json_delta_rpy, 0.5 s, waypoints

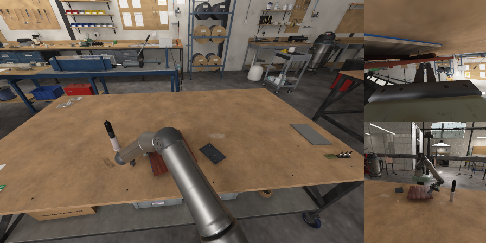R 668 282 814, 77 -53 -36, 56 83 0, 6. Base. Camera 19 142 1456, 80 -7 -60, -9 -100 0

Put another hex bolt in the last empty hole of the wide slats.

{"arm": {"position": {"x": -0.9, "y": 0.1, "z": -1.6}, "rotation": {"roll": 0.0, "pitch": 0.5, "yaw": 0.0}, "grip": 0.19}}
